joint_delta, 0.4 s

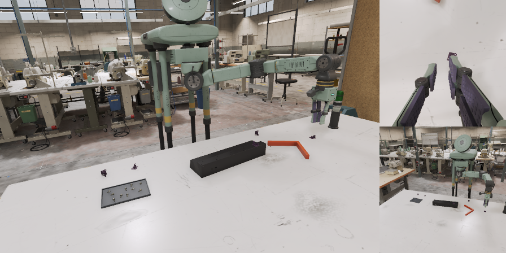R joints -67 98 89 62 83 95 98, 754 374 100, 0 -1 -100, -100 7 0, 20. Torso joints 600. Base. Camera 1373 -503 429, -87 35 -34, 39 92 -6

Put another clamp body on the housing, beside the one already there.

R483489506481516493696500
